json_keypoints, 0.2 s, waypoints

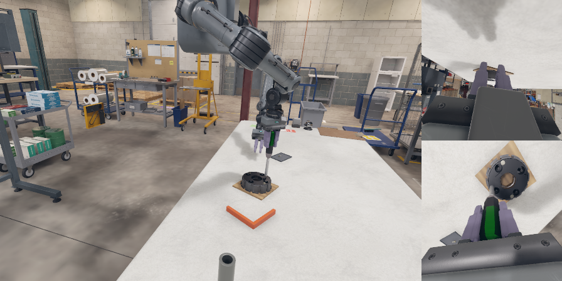R 363 -116 202, -1 1 -100, -73 -69 0, 28. L 258 128 64, 10 -69 -71, 99 14 1, 18. Base. Camera 525 -1080 549, -40 85 -34, 90 43 4
{"right": {"points": [363.6, -117.0, 321.8, 380.4, -99.7, 201.8, 345.4, -132.7, 201.8]}, "left": {"points": [245.9, 211.2, 149.3, 277.0, 130.5, 63.9, 239.1, 125.2, 63.7]}, "base": [0.0, 0.0, 0.000]}

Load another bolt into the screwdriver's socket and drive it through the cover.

{"right": {"points": [362.7, -118.0, 317.3, 369.5, -109.9, 197.3, 354.7, -123.9, 197.2]}, "left": {"points": [245.8, 211.4, 149.4, 276.6, 130.7, 64.0, 238.8, 125.5, 63.8]}, "base": [0.0, 0.1, 0.000]}
